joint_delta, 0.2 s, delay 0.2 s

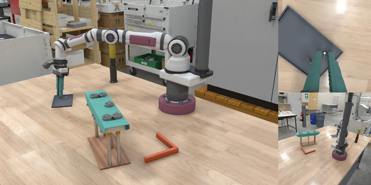R joints 59 78 29 -15 81 93, 332 -491 24, 15 1 -99, 3 -100 -1, 12. Camera 1021 874 600, -62 -69 -36, -74 67 -2

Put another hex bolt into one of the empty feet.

R500509494502496498500
